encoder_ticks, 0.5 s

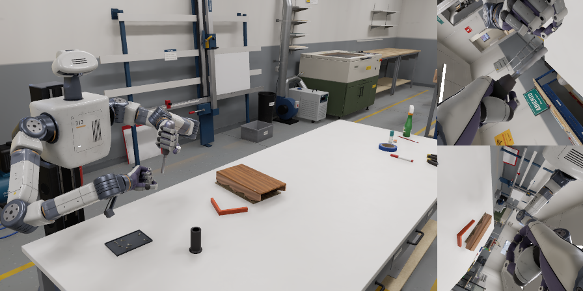R joints 40 34 -30 97 115 -68 -138, 557 -57 227, 59 77 -24, -80 60 -1, 0, tips 18 41 105, 19 54 107, 7 44 65, -10 42 58, -22 41 53. L joints 75 29 -63 112 29 -51 -35, 635 -17 376, 98 -1 -17, 1 100 3, 0, tips 35 -64 103, 20 -38 67, 5 -36 68, -9 -31 65, -21 -29 65. Torso joints 632. Base. Camera 1391 -1005 815, -50 80 -33, 85 53 3
2508,2440,1709,3153,3357,1275,473,0,18,41,105,19,54,107,7,44,65,-10,42,58,-22,41,53,2904,2375,1334,3319,2374,1465,1652,0,35,-64,103,20,-38,67,5,-36,68,-9,-31,65,-21,-29,65,632,0,0,2048

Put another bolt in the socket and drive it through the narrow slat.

2532,2410,1691,3145,3333,1289,494,0,18,43,104,19,52,106,7,44,65,-10,42,58,-21,41,52,2885,2377,1331,3322,2356,1474,1657,0,34,-66,102,21,-45,58,5,-44,60,-11,-41,54,-23,-40,47,632,0,0,2048
